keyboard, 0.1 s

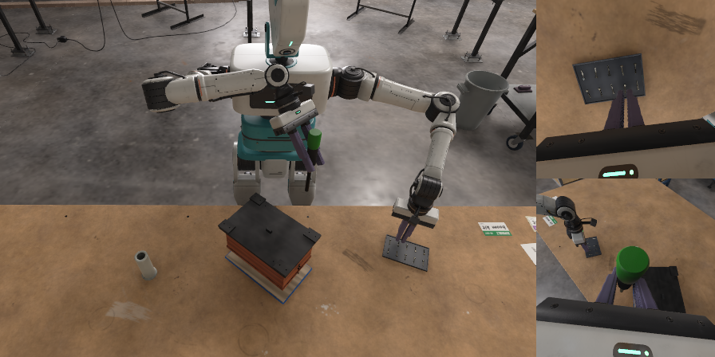R 142 643 672, 44 76 -48, -74 0 -67, 30. L 481 974 653, 0 100 0, -92 0 38, 7. Base. Camera 1767, 1 72 69, 100 -2 0

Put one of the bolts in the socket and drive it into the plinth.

R> x29
